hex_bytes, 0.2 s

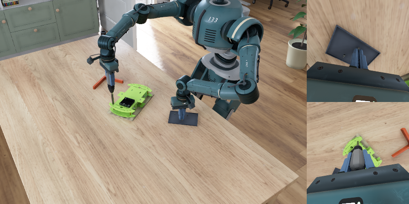R -213 822 1228, 1 100 -1, -55 1 83, 31. L 142 993 1155, 0 100 0, -98 0 -17, 2. Base. Camera 1017, 0 61 79, 100 0 0

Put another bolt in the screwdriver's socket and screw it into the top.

8037FF833800800800FF081D8156507FD80083AFF5800800800
